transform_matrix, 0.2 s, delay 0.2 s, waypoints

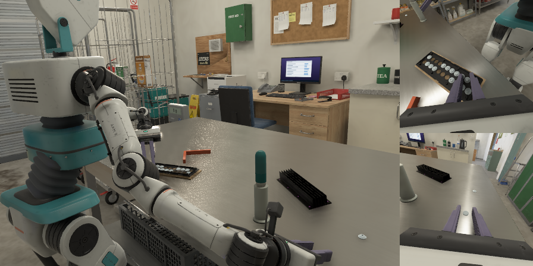R 152 -811 19, 88 -23 -42, -25 -97 0, 34. L 368 -45 31, -46 -54 -70, -77 64 1, 21. Base. Camera -490 -983 472, 77 59 -25, 59 -80 -6
right matrix: 0.406 -0.250 0.879 0.152 -0.109 -0.968 -0.225 -0.811 0.907 -0.004 -0.421 0.019; gripper: 0.034
left matrix: -0.450 -0.766 -0.460 0.368 -0.542 0.643 -0.541 -0.045 0.710 0.006 -0.704 0.031; gripper: 0.021
base: 0.000 0.000 0.000

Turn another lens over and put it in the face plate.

right matrix: 0.415 -0.253 0.874 0.152 -0.110 -0.967 -0.228 -0.812 0.903 -0.001 -0.429 0.015
left matrix: -0.457 -0.765 -0.454 0.367 -0.543 0.644 -0.538 -0.045 0.704 0.000 -0.710 0.031
